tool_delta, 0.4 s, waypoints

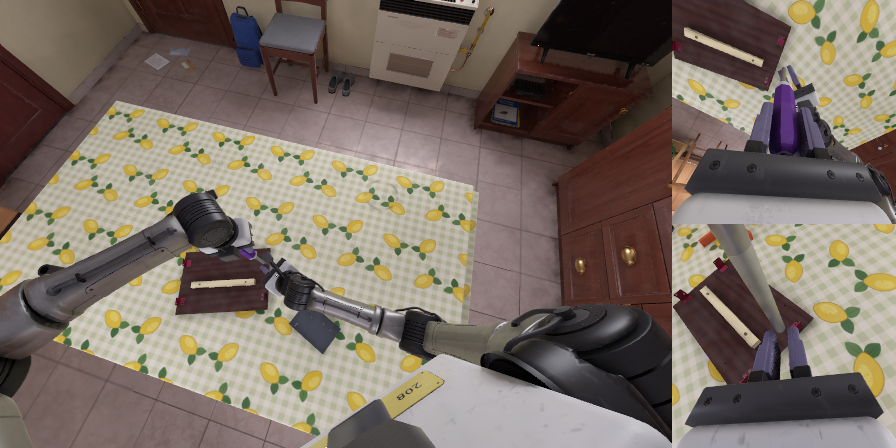R -215 765 149, -67 54 50, 60 0 80, 14. L -231 563 160, 0 100 1, 97 -1 26, 29. Base. Camera 876, 0 93 36, 100 0 0

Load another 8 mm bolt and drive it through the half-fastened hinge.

R451494447525471478500 L545481551500500500471 B500500500
